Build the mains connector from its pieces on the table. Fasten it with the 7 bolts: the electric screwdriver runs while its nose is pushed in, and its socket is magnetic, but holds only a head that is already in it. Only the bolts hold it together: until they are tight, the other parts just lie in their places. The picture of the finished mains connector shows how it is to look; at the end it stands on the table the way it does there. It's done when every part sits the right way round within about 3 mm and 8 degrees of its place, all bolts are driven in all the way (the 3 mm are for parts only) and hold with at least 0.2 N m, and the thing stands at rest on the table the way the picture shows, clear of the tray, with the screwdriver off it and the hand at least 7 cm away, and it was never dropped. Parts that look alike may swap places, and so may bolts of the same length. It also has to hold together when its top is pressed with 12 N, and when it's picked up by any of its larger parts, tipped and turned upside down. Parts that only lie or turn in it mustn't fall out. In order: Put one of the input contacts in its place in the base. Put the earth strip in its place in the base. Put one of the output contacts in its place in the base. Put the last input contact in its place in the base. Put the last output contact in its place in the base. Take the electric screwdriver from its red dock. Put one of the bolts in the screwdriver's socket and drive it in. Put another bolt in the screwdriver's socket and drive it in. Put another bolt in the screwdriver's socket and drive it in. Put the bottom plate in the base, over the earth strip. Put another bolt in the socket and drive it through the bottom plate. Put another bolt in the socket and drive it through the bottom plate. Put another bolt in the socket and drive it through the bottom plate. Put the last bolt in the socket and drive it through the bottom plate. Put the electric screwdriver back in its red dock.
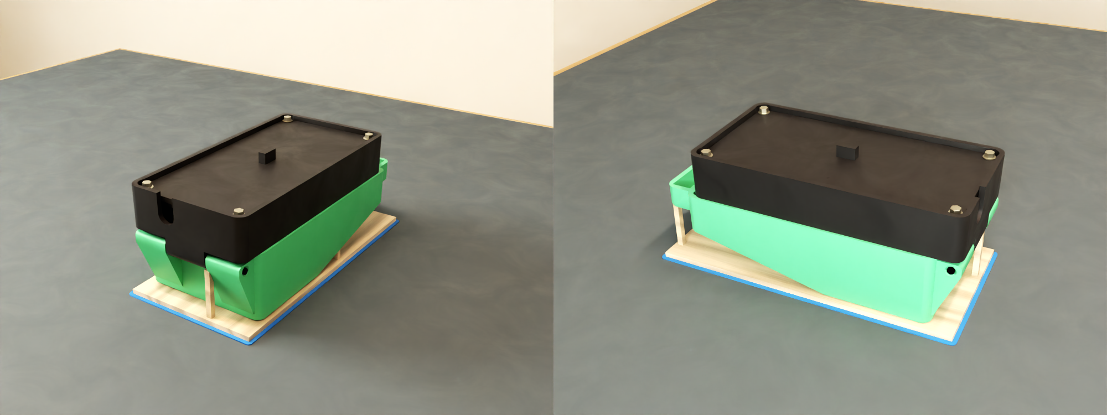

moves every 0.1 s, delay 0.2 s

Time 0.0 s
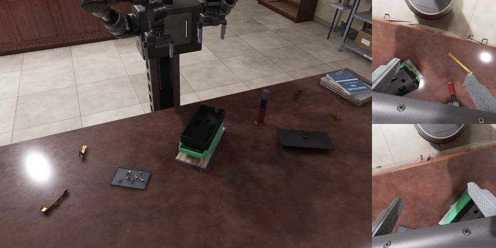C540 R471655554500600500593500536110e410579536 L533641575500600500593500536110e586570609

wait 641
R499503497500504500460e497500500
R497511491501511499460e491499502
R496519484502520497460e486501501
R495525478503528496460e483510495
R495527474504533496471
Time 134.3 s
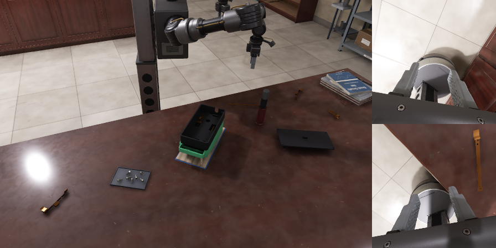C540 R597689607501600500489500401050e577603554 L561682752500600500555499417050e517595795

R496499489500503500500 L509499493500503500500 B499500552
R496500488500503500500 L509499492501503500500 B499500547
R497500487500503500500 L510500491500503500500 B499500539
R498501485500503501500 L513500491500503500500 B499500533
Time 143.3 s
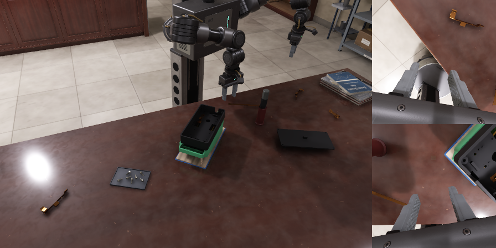C540 R558697534500600500421500439050e509605513 L655682621500600500452500412050e668592678

R534518531500474499500e546509514
R535519530500475500500
R534518530500476500500
R534519531500477500500
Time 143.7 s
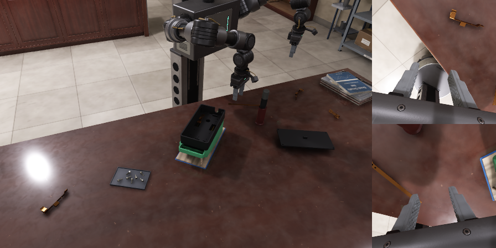C540 R572705547500600500446500416050e528609518 L655682621500600500452500412050e668591677

R533520531500478499500
R532521529500481499500
R528521526500485500500
R521519518500490500500
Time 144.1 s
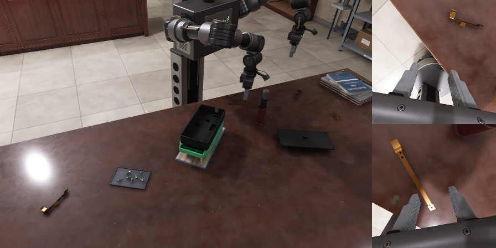C540 R585713559500600500475500403050e545616527 L655682621500600500452500412050e668591677

R511518509
R504515502
hold
hold
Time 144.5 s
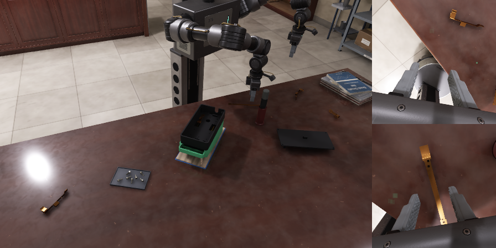C540 R593721565499600500487500401050e552622532 L655682621500600500452500412050e668591678

R500500500
hold
hold
hold
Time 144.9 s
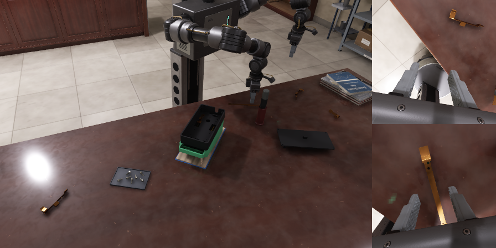C540 R593722565500600500487500401050e552622531 L655682621500600500452500412050e668591678

hold
hold
R500500501500499500500
hold
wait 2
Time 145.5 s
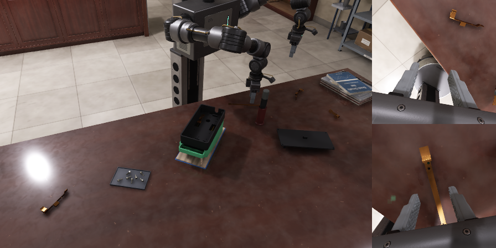C540 R593722565500600500487500401050e552622532 L655682621500600500452500412050e668591678

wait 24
R499501500500500500472
R498507500
R496515500
R497519500
R498517500500499499500
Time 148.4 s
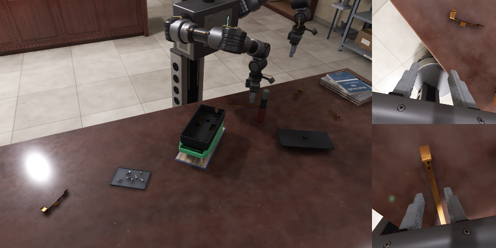C540 R592725565500600500487500401022e552624531 L655682621500600500452500412050e668591678

R499511500
R499504500
hold
hold
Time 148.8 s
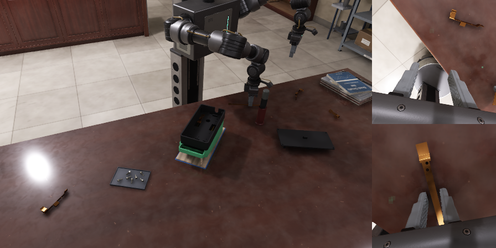C540 R592730565501600500488500401022e552628531 L655682621500600500452500412050e668591678

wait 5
R500501500
R500502500
R500504500501500501500
R500504500
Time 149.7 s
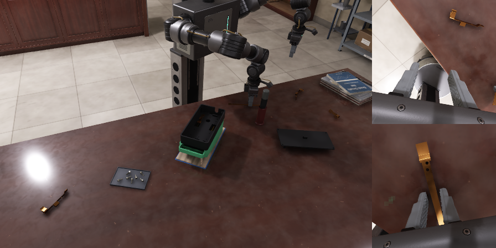C540 R592730565501600500488500401022e552628531 L655682621500600500452500412050e668591678

R500504500
R500503500
R500503500
R500503500
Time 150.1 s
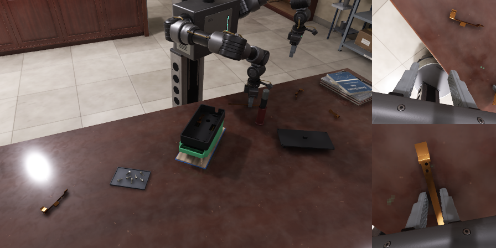C540 R592732565500600501488501401022e552630531 L655682621500600500452500412050e668591678

hold
R500500500
hold
hold
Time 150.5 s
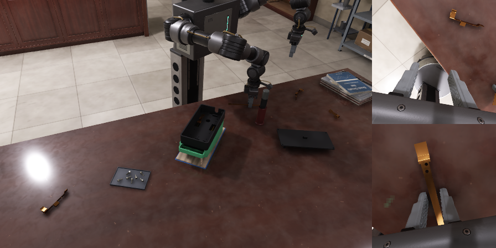C540 R592732565500600501488501401022e553630531 L655682621500600500452500412050e668591678

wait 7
R500500500500500500478
hold
hold
hold
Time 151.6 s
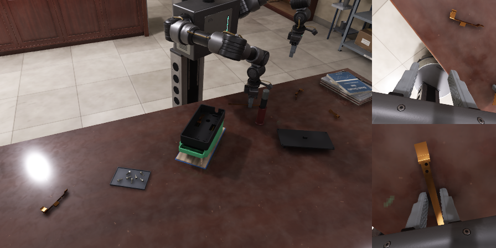C540 R592732565500600501488501401014e552630531 L655682621500600500452500412050e668591678

R500499500
R500495500
R501489500
R500483500
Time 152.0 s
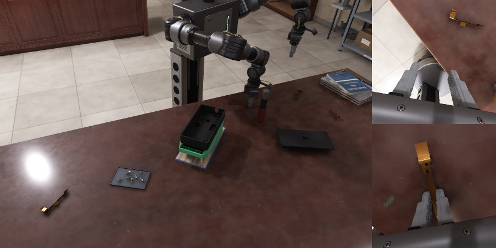C540 R592732565500600501488501401010e552630531 L655682621500600500452500412050e668591678

R499479500
R499480500
R499484500
R499492500
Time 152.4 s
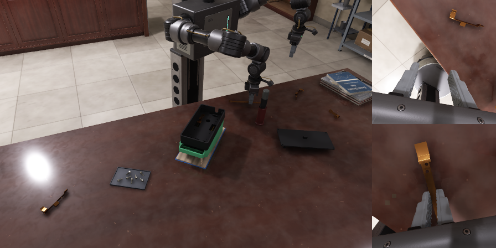C540 R592725565500600501488501401010e551624531 L655682621500600500452500412050e668591678

hold
hold
hold
hold
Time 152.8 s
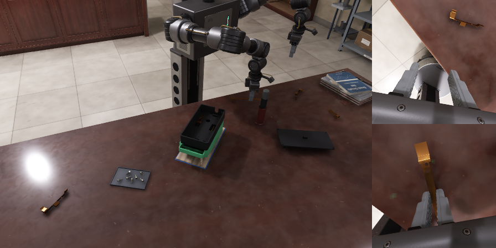C540 R592722565500600501488501401010e551623530 L655682621500600500452500412050e668591678

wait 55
R498498499500501500500
R492491495499504500500
R485482490499508501500
R477473485499512502500
R471467480499515503500
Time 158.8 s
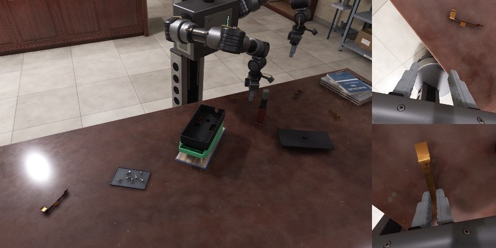C540 R590720564500600500485500401010e548620529 L655682621500600500452500412050e668591678

R469466476499517504500
R469468473499518504500
R470471469499519504500e464476487
R470473464499521504500e464470491
